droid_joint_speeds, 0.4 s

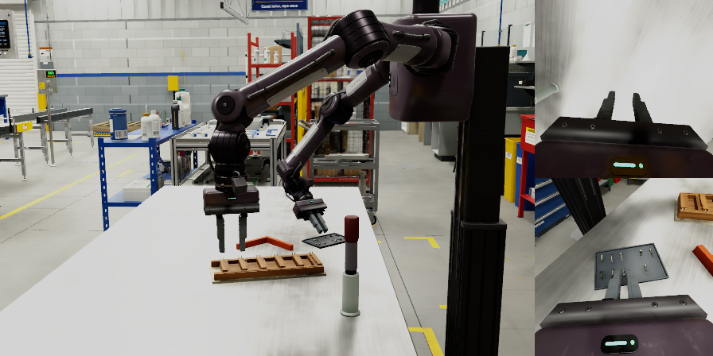R joints 51 30 -124 30 -61 70 143, 324 -299 791, -46 67 -59, 82 57 0, 11. L joints 99 54 -133 66 -58 18 -150, 520 483 976, 0 0 -100, 97 26 0, 31. Torso joints 877. Base. Camera 348 1609 1336, 8 -98 -19, -100 -8 -1

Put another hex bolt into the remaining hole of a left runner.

[-0.08, -0.05, 0.08, -0.03, 0.02, -0.08, 0.02, 0.90, 0.00, 0.00, 0.00, 0.00, 0.00, 0.00, 0.00, 0.72, 0.000, 0.000, 0.000, 0.000]
